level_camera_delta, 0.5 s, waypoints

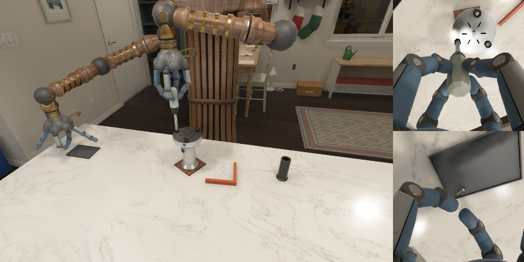R -706 617 887, 0 100 0, 18 0 -98, 8, tips 0 -14 163, 143 0 160, 0 14 163, -143 0 160. L -107 320 792, 0 100 -2, 98 0 -19, 27, tips 0 22 178, 22 -3 176, -4 -24 178, -24 2 178. Base. Camera 1434, -2 53 85, 100 5 0

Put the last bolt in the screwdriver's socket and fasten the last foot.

R501535502500500500500t500500500i503500497m500500500r496500496 L500508501501500500485t502477486i471502481m502532480r532498480 B500500500
